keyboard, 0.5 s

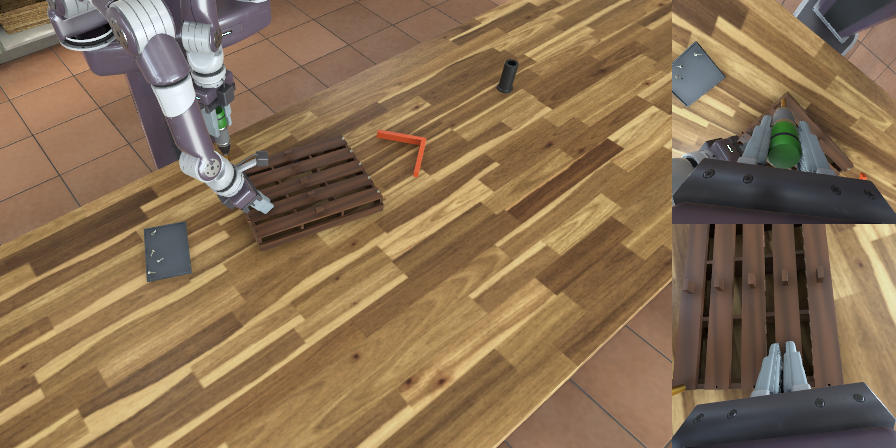R -154 962 842, 46 85 26, 51 -1 -86, 8. L -254 831 964, 0 100 0, 49 0 87, 34. Base. Camera 1022, 1 77 63, 100 -1 0

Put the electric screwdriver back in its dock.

R> f1 L> r13 w1 x32
